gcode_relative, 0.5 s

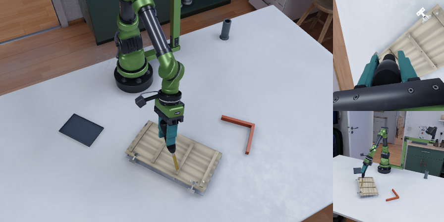R 435 -54 186, 38 -26 -89, -92 -9 -37, 39. Camera 854 -260 967, -53 26 -81, 45 90 0

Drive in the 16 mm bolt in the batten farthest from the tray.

G91 G1 X45.2 Y26.3 Z21.5 A-0.6 B8.3 C10.5 S0.1
